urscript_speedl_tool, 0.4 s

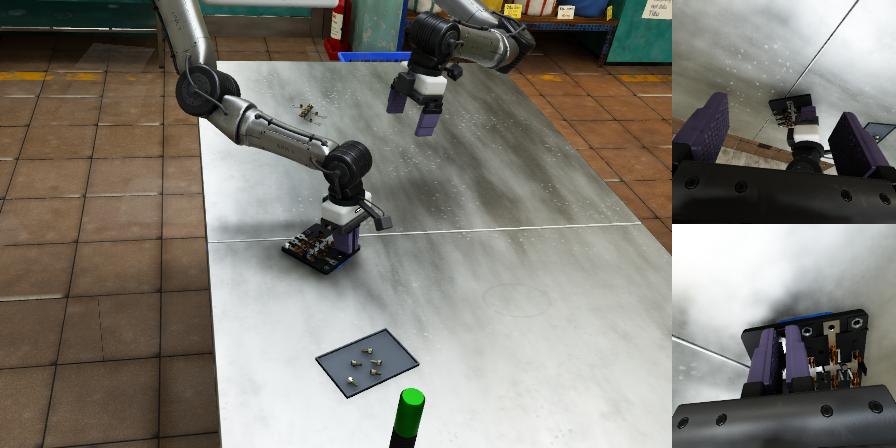R 93 832 1102, 8 99 -6, -62 0 -79, 8. L 206 637 1275, -13 99 -7, 49 0 -87, 94. Base. Camera 867, 5 58 81, 100 -9 0

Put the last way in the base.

speedl(in_tool([0.003, 0.000, -0.033, 0.00, 0.00, 0.00]), a=5) # right
rq_move(231) # right
speedl(in_tool([0.000, 0.000, 0.000, 0.00, 0.00, 0.00]), a=5) # left
rq_move(0) # left
set_base([0.000, 0.000, 0.000])
